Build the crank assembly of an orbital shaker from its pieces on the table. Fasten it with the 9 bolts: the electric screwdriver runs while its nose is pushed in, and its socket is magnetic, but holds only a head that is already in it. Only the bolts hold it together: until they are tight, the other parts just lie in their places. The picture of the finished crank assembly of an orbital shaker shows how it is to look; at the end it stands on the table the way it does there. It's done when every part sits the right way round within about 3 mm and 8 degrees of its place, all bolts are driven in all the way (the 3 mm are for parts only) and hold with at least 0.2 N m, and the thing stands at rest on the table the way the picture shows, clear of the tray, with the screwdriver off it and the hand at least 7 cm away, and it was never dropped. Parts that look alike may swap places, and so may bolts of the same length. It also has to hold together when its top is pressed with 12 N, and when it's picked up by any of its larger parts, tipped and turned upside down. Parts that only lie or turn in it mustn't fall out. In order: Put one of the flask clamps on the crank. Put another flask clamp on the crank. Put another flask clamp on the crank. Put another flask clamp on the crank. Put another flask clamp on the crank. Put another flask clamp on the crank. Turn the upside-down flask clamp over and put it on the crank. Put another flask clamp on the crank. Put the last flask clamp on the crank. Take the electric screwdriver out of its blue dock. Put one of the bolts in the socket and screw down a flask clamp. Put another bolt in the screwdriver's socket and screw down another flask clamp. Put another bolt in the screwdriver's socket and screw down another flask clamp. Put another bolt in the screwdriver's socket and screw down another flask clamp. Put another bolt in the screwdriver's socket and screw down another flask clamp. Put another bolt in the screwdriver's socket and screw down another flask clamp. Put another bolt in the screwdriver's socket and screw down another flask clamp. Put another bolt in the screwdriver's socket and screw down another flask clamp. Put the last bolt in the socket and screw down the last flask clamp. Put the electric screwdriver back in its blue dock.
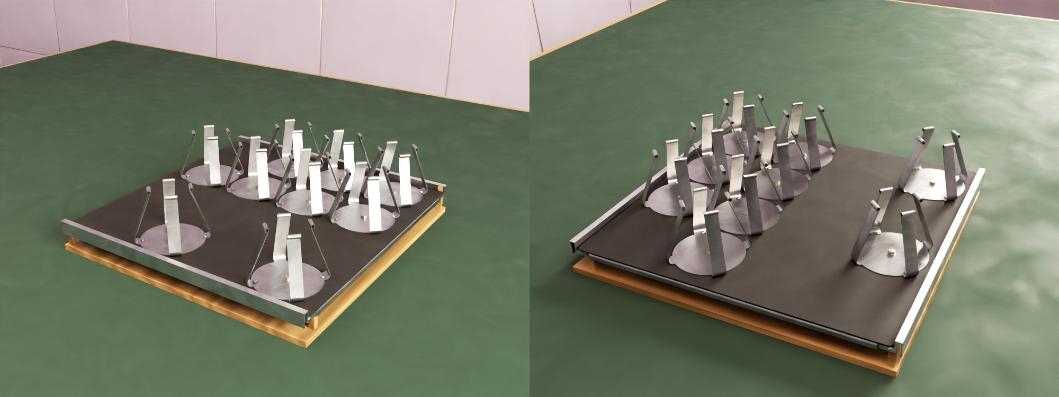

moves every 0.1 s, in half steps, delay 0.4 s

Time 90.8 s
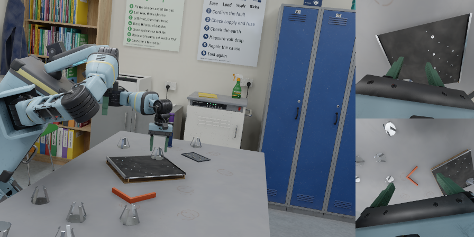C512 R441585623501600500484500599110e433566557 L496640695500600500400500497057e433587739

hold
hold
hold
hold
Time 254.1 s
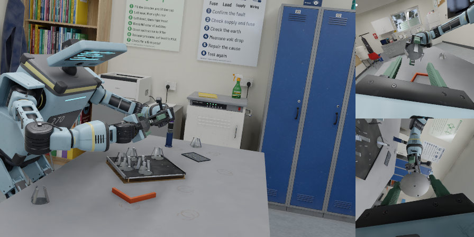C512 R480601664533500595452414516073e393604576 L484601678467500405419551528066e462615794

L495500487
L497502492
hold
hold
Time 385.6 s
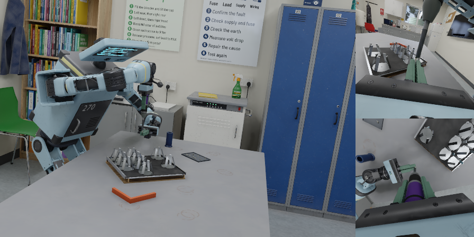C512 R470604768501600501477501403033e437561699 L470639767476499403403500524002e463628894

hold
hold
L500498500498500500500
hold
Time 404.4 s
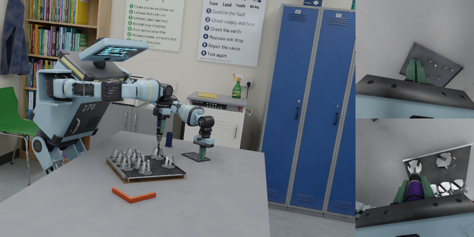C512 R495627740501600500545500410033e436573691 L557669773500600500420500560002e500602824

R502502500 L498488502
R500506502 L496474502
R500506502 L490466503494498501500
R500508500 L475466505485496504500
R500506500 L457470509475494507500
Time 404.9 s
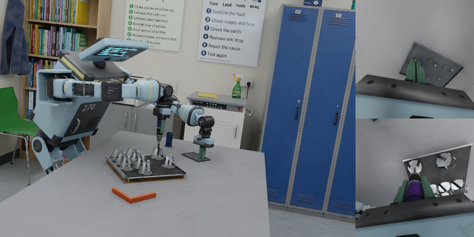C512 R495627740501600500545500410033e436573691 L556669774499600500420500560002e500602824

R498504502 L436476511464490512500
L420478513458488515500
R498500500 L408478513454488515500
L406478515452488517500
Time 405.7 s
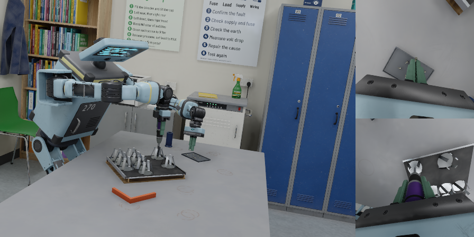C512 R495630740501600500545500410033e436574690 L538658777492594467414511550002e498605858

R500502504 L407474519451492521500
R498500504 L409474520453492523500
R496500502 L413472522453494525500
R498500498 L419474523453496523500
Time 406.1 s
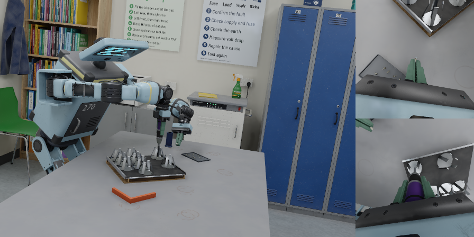C512 R495630740501600500545500410033e436574691 L518653780484575436409514539002e487607881

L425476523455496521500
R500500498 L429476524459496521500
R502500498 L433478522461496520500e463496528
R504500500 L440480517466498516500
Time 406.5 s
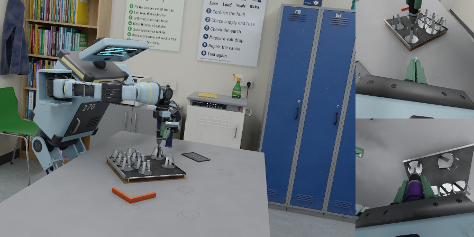C512 R495631741501600500545499410033e436574691 L499647784478546414405510530002e474605898

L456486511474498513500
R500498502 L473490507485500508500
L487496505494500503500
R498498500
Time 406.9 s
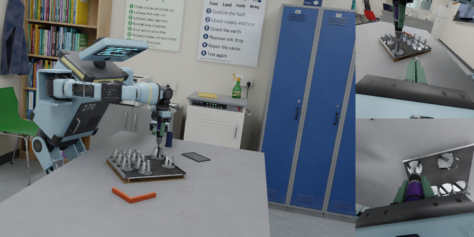C512 R495631740501600500545500410033e436575690 L483641789476514404403503525002e465604906

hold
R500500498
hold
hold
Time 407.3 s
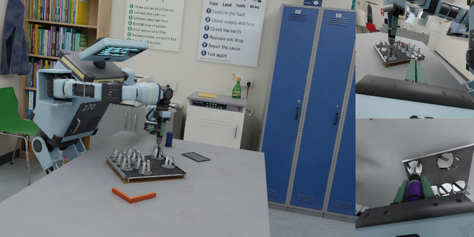C512 R495631740501600500545500410033e436574691 L476639791476500403403500524002e461605908

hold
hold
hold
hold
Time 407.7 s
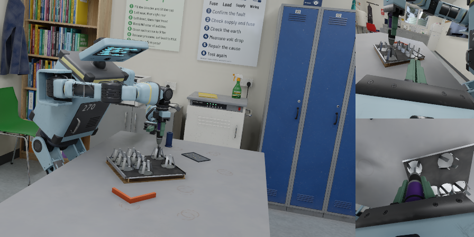C512 R495631740501600500545500410033e436575690 L476639791476500403403500524002e461605908

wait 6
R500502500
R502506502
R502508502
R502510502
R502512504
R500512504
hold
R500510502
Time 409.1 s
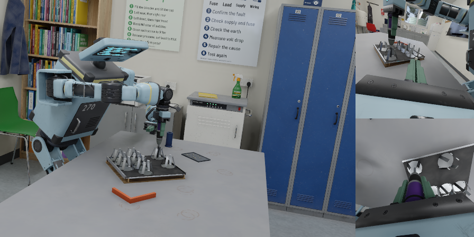C512 R495631740500600500545500410033e436575691 L476639791476500403403500524002e461605908

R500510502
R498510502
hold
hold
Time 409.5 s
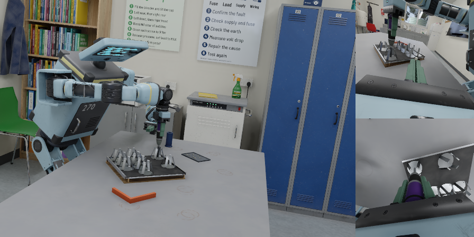C512 R495632741501600499545499410033e436575691 L476639791476500403403500524002e461605908

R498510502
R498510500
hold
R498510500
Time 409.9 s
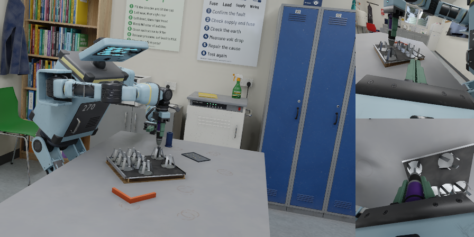C512 R495632741501600499544499410033e436575691 L476639791476500403403500524002e461605908

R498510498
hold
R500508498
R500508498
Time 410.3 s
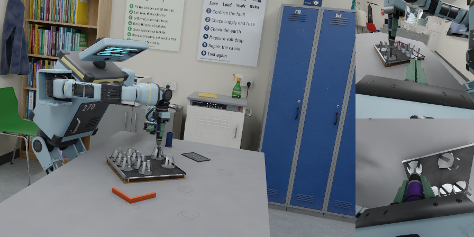C512 R495632740501600500544499410033e436575690 L476639791476500403403500524002e461605908

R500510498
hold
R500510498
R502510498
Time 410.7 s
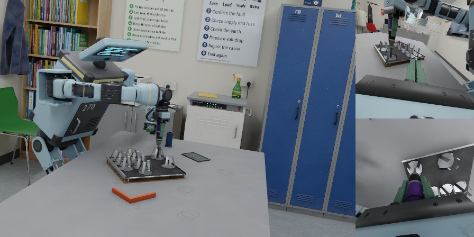C512 R495632740501600501545500410033e436575690 L476639791476500403403500524002e461605908

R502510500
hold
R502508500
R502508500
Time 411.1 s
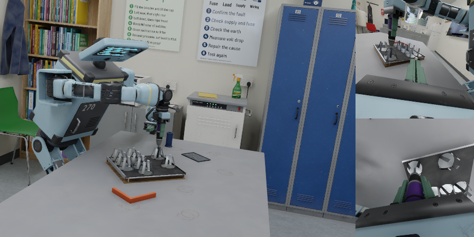C512 R495632740501600501545500410033e436575690 L476639791476500403403500524002e461605908

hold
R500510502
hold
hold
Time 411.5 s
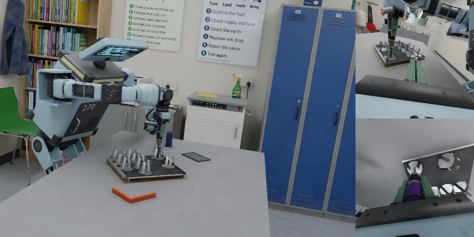C512 R495632740500600500545500410033e436576691 L476639791476500403403500524002e461605908

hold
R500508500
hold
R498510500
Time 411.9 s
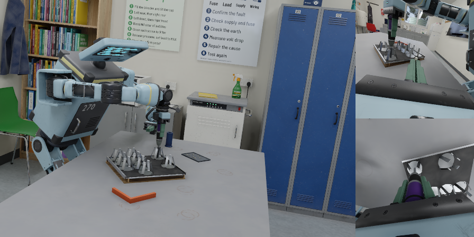C512 R495633740501600500545500410033e436576691 L476639791476500403403500524002e461605908

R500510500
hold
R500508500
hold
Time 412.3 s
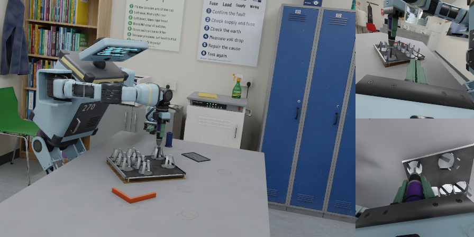C512 R495632740501600500545500411033e436576691 L476639791476500403403500524002e461605908

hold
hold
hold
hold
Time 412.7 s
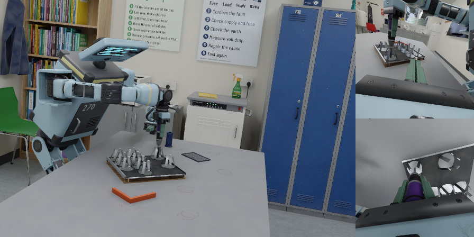C512 R495633740501600500545500410033e436576690 L476639791476500403403500524002e461605908

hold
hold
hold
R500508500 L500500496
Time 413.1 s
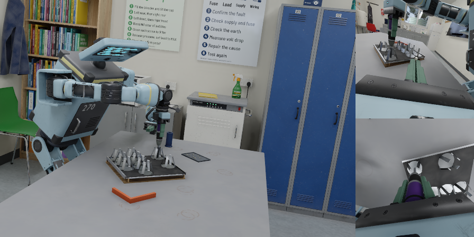C512 R495632740501600500545500410033e436576690 L476639791476500403403500524002e461605908

R500504500 L498500486
R500498500 L494498469
R500490500 L490500450
R500478500 L487502436
R500458500 L484502428
R498442502 L484500432
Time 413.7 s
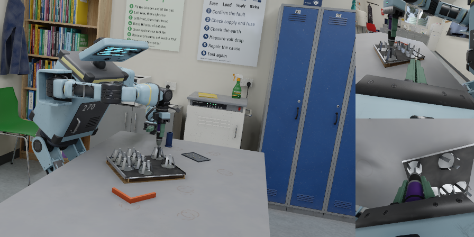C512 R495632740501600500545500410033e436575690 L476639790476500403403500524002e461606907

R496436502 L484498444
R493434507500504500500 L489498458
R484434516500514500500 L493500473
R472438531500524500500 L496500485
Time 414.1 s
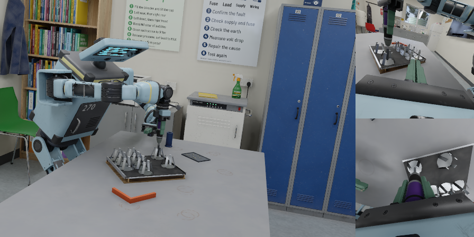C512 R495628740501600500545500410033e436573690 L473639777476500403403500524002e464617901

R456448547500536500500
R441456560500546500500e495460511
R432460569500552500500
R430462568500552502500
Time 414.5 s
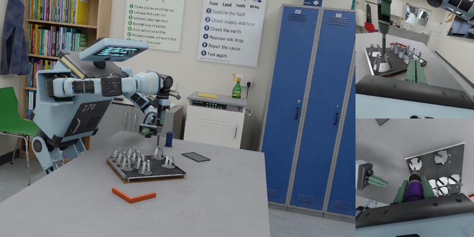C512 R493614742501600500540500408033e435566691 L471639767476500403403500524002e467623894

R438464563500548500500
R452472553500540500500
R467480538502528500500
R481490524502518502500
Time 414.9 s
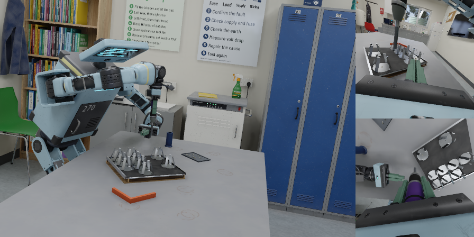C512 R481604754501600500509500400033e434558694 L470639767476500403403500524002e468624894

R493496511
hold
hold
hold
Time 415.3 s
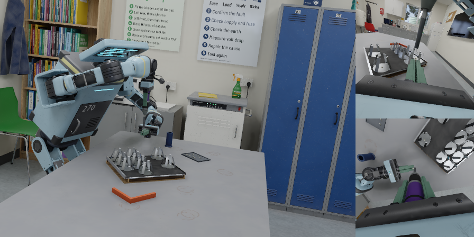C512 R471598765501600500482500402033e433551698 L470639767476500403403500524002e468623894

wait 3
L500500500498500500509
hold
L500500500500500500500
L498500500500500500509
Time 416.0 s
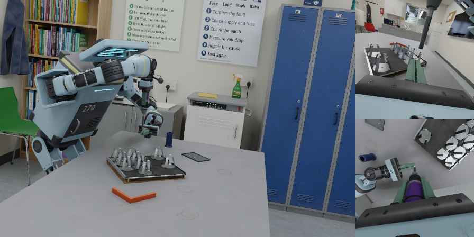C512 R470598767501600501477501403033e434551699 L470639767476500403403500524002e468623894

hold
L500500500
hold
hold
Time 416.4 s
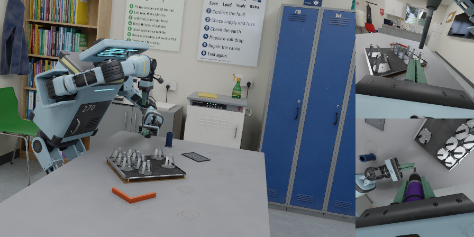C512 R470598767501600501477501403033e434551699 L470639767476500403403500524002e467624894

L500500500500500500509
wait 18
R500500500
R502506502
R502512502
R504518504
R504520504
R502518502
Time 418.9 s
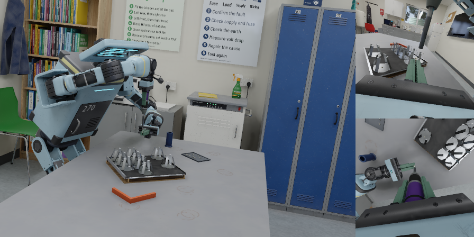C512 R470598767501600501477501403033e434551699 L470639767476499403403500524003e467624894

R502512500 L500498500
R502508500
R500504500
R500506500
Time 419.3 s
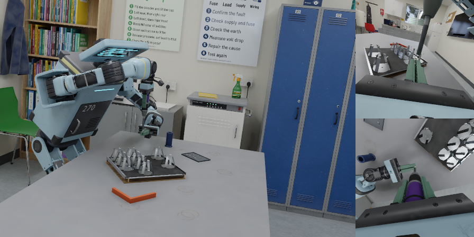C512 R471602768500600501477501403033e435553699 L470639767476499403403500524003e467624894

R500506500
R500506500
R500506500
R500506500
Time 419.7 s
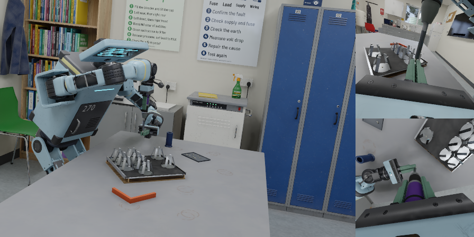C512 R471604768500600501477501403033e435554699 L470639767476500403403500524003e467624894

hold
hold
hold
hold
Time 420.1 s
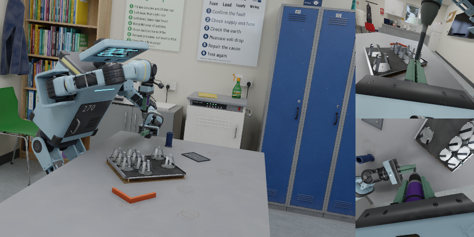C512 R471605768500600501477501403033e435554699 L470639767476500403403500524003e467624894

hold
hold
hold
L498498500500500500490
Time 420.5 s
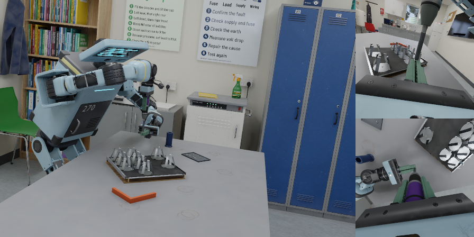C512 R471605768500600500477500403033e435554699 L470639767476500403403500524003e467624894

R502502500
R504502500
R506502499500498498500
R504502496500494498500
R503502494500492498500
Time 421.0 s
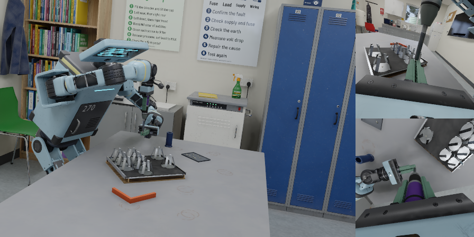C512 R471605768500600500477500403033e435554699 L470639767476500403403500524003e467624894

R501502494498492500500
R496502496498492500500
R496502500500490500500
R496502502500490500500
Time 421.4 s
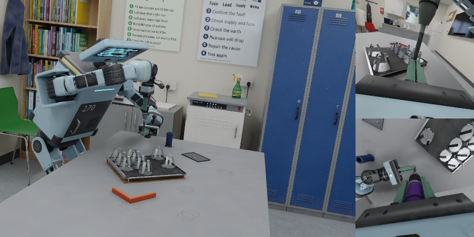C512 R472605768501600501479501402033e435555699 L470639767476500403403500524002e468623894

R498502504500490500500
R502502504500490500500
R504502504500490500500
R504502500500492500500
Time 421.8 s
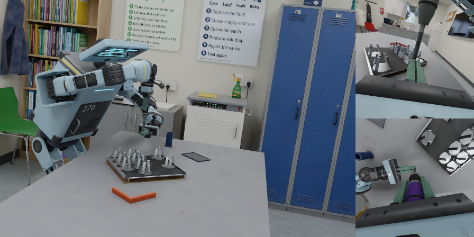C512 R471605767501600501485501401033e435555699 L470639767476500403403500524002e468623894

R502502498500492500500
R498502496500490500500
R496502498500490500500
R496502500500490500500
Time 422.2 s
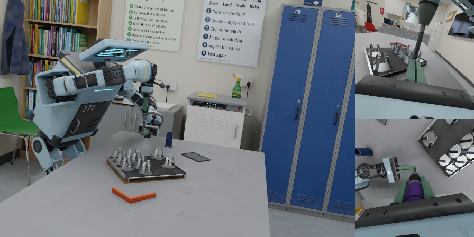C512 R472605768501600500492500400033e436555699 L470639767476500403403500524002e467623894

R498502502500490500500
R500502502500492500500
R500502504500492500500
R502502502500490500500
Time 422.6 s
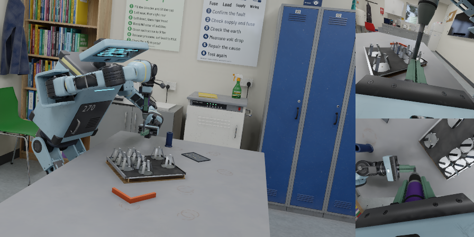C512 R472605767501600500498500400033e436556699 L470639767476500403403500524002e468623894

R502504502500490500500
R500504500500490500500
R498502498500490500500
R498502498500488500500
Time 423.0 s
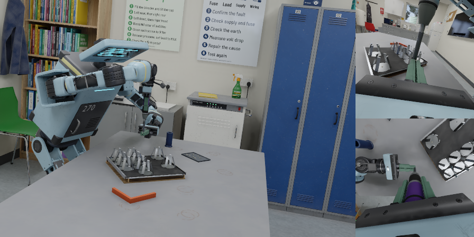C512 R472605767501600500504500400033e436556699 L470639767476500403403500524002e467623894

R498504500500480500500
R498504502500462500500
R498502502500444500500
R498502502500434500500
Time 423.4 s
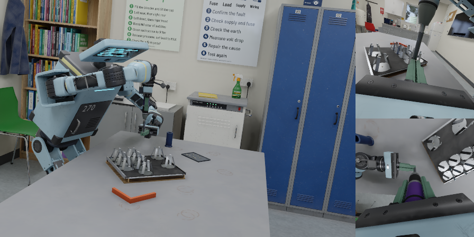C512 R472605768501600501513500401033e436557699 L470639767476500403403500524002e467623894

R500504502500430500500
R500504502500428500500
R500502502500428500500e504506502
R500502502500428500500
